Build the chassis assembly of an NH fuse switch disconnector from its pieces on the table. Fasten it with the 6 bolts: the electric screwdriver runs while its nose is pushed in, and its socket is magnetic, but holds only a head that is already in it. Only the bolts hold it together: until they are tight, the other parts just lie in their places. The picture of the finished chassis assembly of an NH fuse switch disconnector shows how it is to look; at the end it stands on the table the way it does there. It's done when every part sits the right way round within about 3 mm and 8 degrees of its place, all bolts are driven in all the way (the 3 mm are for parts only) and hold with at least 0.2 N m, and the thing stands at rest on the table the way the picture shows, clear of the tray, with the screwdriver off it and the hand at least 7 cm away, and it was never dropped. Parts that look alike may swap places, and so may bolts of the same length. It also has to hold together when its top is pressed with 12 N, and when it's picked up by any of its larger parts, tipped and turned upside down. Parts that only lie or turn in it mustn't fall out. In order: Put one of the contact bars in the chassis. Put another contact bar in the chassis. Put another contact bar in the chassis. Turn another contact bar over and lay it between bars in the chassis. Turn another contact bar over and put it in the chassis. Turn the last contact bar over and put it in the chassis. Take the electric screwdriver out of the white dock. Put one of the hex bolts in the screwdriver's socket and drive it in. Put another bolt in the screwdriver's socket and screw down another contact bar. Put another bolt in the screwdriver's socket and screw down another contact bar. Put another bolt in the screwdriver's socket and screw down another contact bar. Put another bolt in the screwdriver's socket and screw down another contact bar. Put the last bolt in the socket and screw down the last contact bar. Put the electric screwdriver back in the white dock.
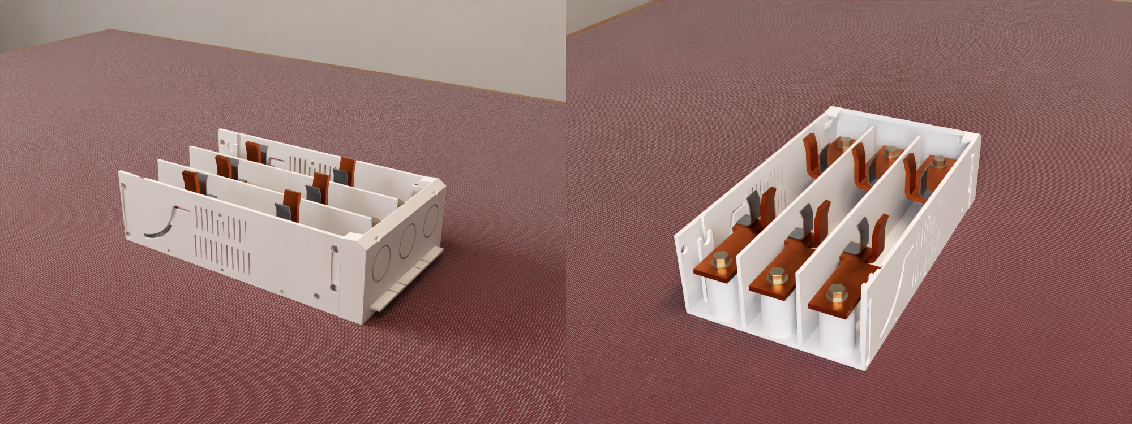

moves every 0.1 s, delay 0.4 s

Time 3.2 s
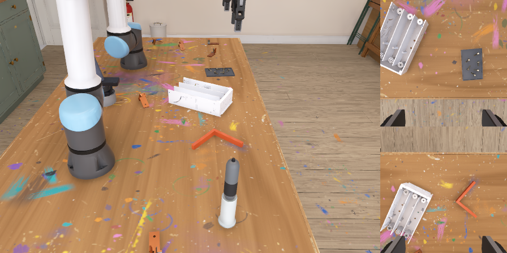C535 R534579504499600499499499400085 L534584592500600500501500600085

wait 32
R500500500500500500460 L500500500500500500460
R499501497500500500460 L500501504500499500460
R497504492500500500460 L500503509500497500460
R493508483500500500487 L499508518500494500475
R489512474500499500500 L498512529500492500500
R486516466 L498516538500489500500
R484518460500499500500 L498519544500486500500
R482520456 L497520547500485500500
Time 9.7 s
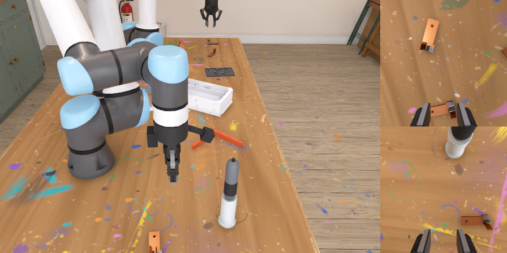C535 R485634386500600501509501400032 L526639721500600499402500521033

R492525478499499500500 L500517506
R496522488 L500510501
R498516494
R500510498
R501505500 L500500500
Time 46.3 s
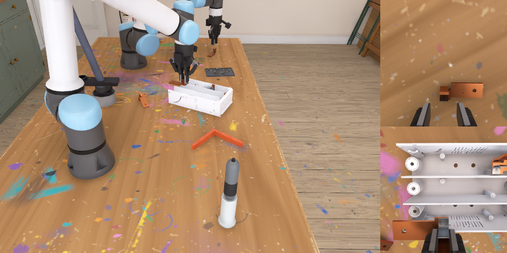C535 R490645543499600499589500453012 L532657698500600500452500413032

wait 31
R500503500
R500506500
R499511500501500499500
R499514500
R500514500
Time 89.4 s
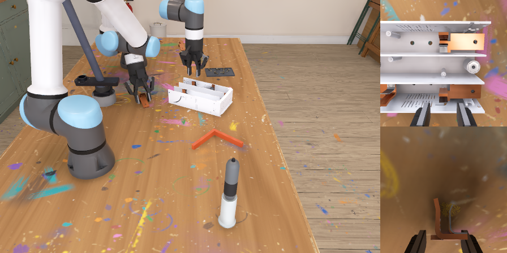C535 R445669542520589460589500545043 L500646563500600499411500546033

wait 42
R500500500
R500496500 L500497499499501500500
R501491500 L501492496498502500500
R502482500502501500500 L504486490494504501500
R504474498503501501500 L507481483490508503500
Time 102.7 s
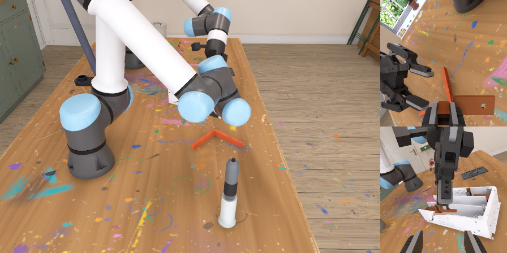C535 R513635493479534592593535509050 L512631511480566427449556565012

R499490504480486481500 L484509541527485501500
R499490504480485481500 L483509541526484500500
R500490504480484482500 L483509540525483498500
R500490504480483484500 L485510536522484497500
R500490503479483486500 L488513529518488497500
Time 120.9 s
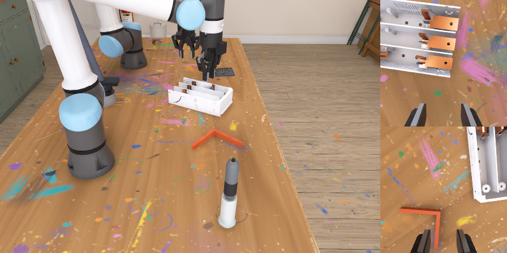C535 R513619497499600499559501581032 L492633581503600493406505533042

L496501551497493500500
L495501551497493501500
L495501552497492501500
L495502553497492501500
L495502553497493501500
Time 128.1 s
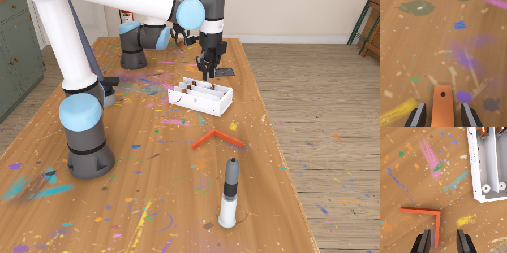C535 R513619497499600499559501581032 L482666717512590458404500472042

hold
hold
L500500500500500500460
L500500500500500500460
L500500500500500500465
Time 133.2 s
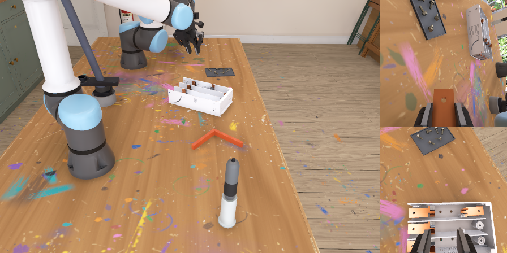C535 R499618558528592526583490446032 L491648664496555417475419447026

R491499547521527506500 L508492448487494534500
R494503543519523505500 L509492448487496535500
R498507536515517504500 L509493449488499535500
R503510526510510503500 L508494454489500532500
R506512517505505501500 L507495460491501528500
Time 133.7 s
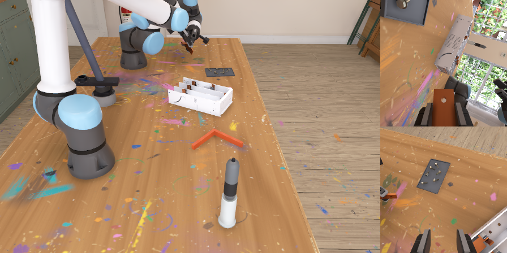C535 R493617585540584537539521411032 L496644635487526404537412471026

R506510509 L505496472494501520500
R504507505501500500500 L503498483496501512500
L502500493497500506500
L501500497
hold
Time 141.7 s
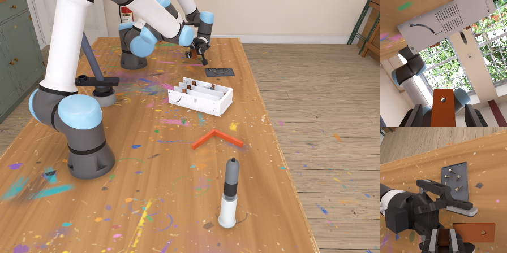C535 R498630608545577546511546412012 L501640604481490402588455488052

L502501512
L503502519500500499500
R501500498499499500500 L503502527501500496500
R502501494497498500500 L500503534503500491500
R504502485494495500500 L494502538505500484500
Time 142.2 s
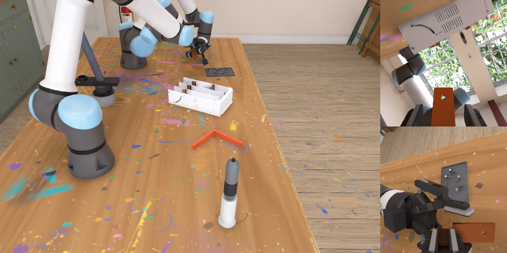C535 R498630608545577546511546412012 L501640606481490402588455488050

R506503476490491500500 L488501540507500476492
R509505467486487501500 L484501541508501470500
R511507459483483502500 L481501541510503467500
R512507454482481503500 L479501542511506465500
R513506453482480503500 L479502544511508464500
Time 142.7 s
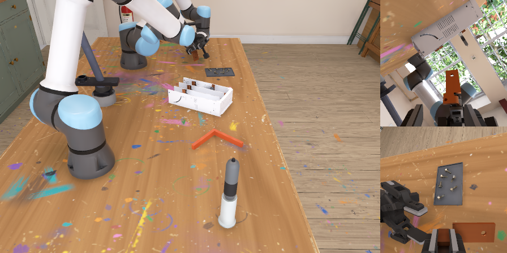C535 R499631605543579544515541410012 L501641621481497402581443486050

R513507452482480504500 L479502544511510465500
R513507451482479505500 L478501543511513466500
R513507452483478506500 L479500543511515467500
R513507453485478506500 L480501543512516468500
R513508455486479507500 L479501543512518469500
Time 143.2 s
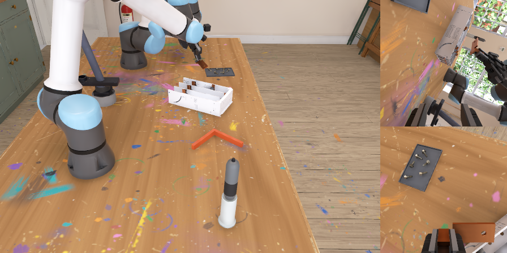C535 R505635580527592529547513413012 L490642647483529406527409467042

R512508457487480507500 L478501543512520471500
R511510462489482507500 L478501544512522472500
R509513470492486506500 L479501544512523472500
R506515481494491504500 L479501544513525474500
R503515490497495501500 L478501543514526476500
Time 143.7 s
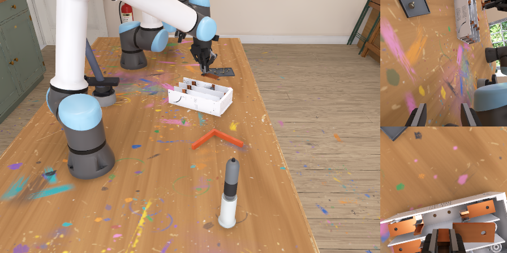C535 R512639555508599510578500437012 L478642671485558420461422451042

R501512496 L479501544514527478500
R501508499499500500500 L480500544514529479500
L480500544514530481500
L480500543514530483500
L479500544515531485500
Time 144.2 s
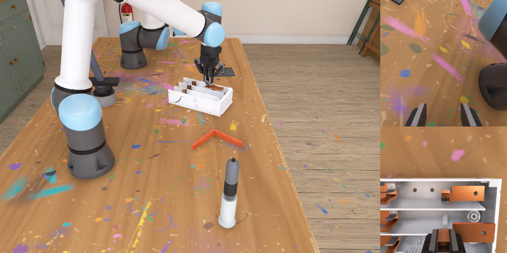C535 R516647543499600500589501454012 L466643695490581442412465467042

L479500545516532487500
L480500544516532489500
L480501543516532491500
L482504538515529494500
L485509532513525496500
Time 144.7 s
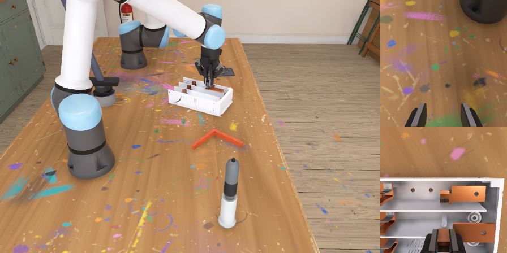C535 R516648543499600499589501454012 L454642719495595470401500517042

L490514522509517497500
L495518512506509499500
L498516505504505500500
L499511502
L500506500
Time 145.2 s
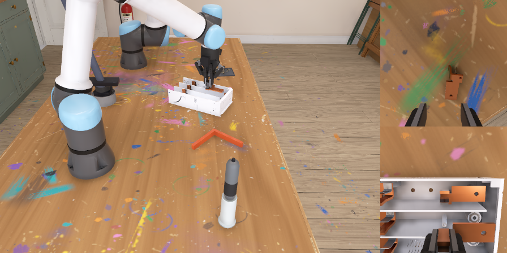C535 R516648543499600499589501453012 L444645739499600496423502564042

hold
R500500500
hold
hold
hold
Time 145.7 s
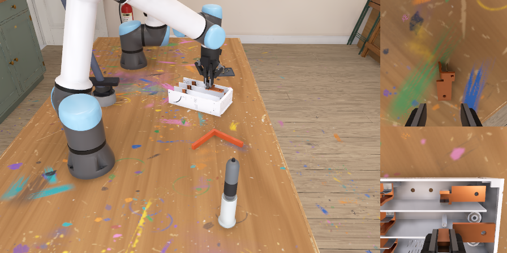C535 R516648543499600499589500453012 L443651742500600500428500569042

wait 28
R500500500
R501502500
R501506500501500500500
R500511500501500499500
R500514500
R500514500
R501511500
R500509500
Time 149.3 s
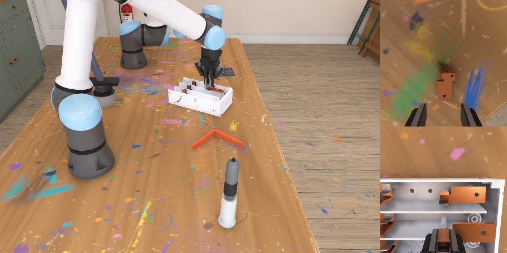C535 R516649543499600500589501453012 L443651742500600500428500569042

R500506500
hold
R500501500
R500500500
hold
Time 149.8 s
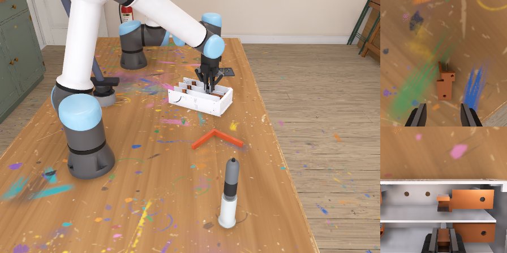C535 R516656543500600500589500453012 L443651742500600500428500569042

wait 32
R500501500
R500502500
R500502500
R500501500
R500501500
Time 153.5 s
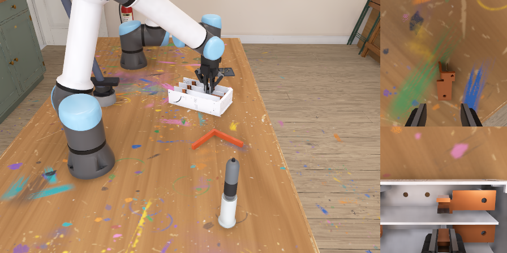C535 R516657543500600500589500453012 L443651742500600500428500569042

R500502500
R500502500
hold
hold
hold
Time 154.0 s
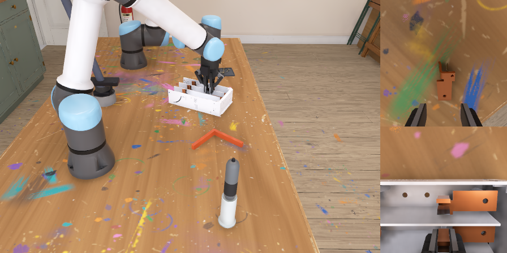C535 R516658543500600500589500453012 L443651742500600500428500569042

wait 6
R500502500501500500520
hold
hold
R500500500
R500498500
R500493500
R500486500
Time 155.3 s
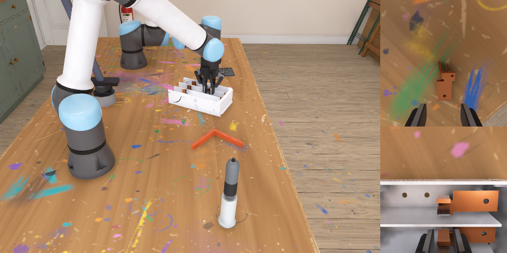C535 R516658543500600500589500454035 L443651742500600500428500569042

R500477500
R499474500
R500480500
R500488500
hold
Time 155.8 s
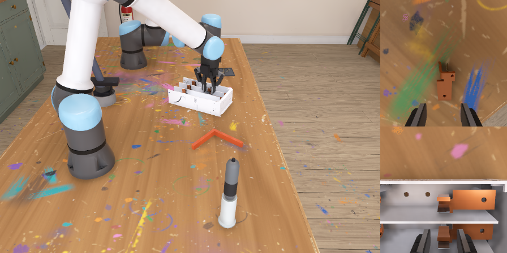C535 R516656543500600501589500453033 L443651742500600500428500569042

hold
hold
hold
hold
hold
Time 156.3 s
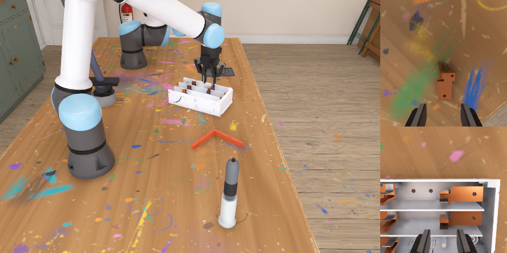C535 R516646543500600501589500453033 L443651742500600500428500569042

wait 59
L500502500
L500506500
L500514501500499500500
L499522501500498500500
L499526500500498500500
L500525500
L500521499
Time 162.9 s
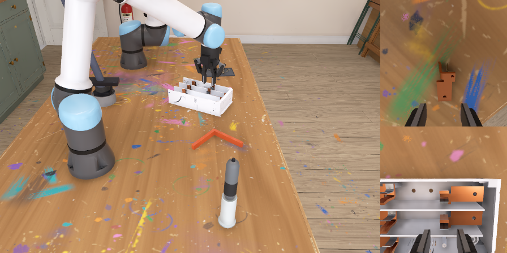C535 R516646543500600501589501453033 L443652742500600500428500569042

L500517499
L500510500
L500505500
L500502501
hold
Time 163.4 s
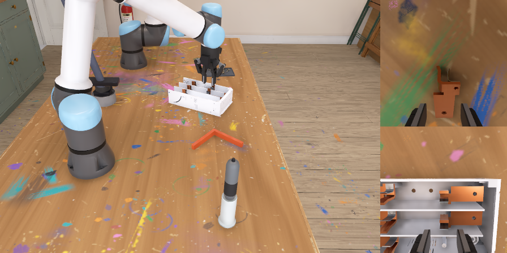C535 R516646543500600501589501453033 L443665742500600500426500567042

L500500500
L500500500500500499460
L500500500500500499460
L500500500500500500461
hold
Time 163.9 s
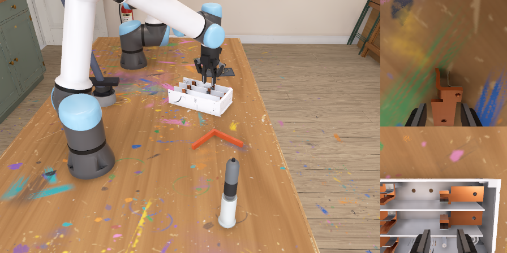C535 R516646543500600501589501453033 L443668742500600500426500567042

L500500500
hold
hold
hold
hold
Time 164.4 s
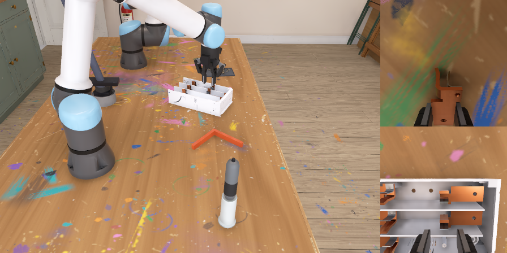C535 R516646543500600501589501453033 L443668742500600500426500567026

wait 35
R500499501 L500498500
R500496502 L500495500
R499491504502503501500 L501488499
R497486510505507502500 L502479497499499500500
R494482519509511503500 L506473493497498500500
R491481528514516506500 L512474486493496500500
R490481534517520508500 L519477477489493499500
R489482537518522511500 L526485467485491499500
R488483540520523513500 L531492461482490499500
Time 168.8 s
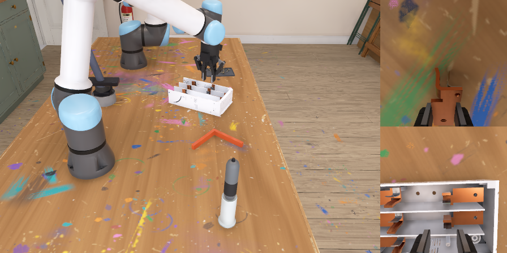C535 R515644544499600503587502450033 L444664742500600500426500567026

R488483541520523515500 L533495458481490500500
R488482541519522517500 L532495458481489500500
R488482540519521519500 L530496457480489501500
R488483540519520520500 L528496454479489502500
R489485539517517520500 L524495453480490502500
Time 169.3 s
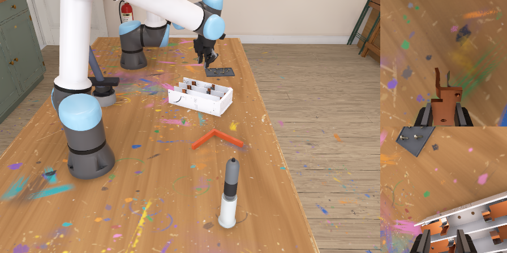C535 R509633564491593535559533427033 L455653727502598480417513555026

R489488538516515520500 L522494452480490503500
R490493534513511516500 L520495451479490504500
R491499529509507512500 L519495450479491505500
R493504523506504507500 L518494450479491505500
R496507516504502503500 L518494450479492506500
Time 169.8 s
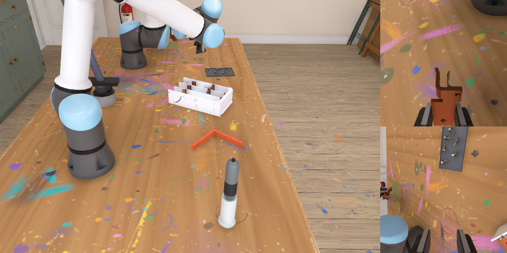C535 R504624584483575564516567427033 L470650706506587451409524533026

R498506509 L518494450479492506500
R498503505 L518494450479493507500
R499501502 L517494452479493507500
R500501500 L515494451479494508500
L512494450480495508500
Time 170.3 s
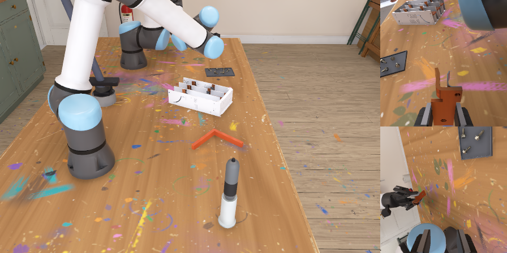C535 R499623600479559578488578438033 L482647677509562422403522506026

L509494449480496508500
L505494449480496508500
L503495449480497509500
L502495448480498509500
L501494452482499508500
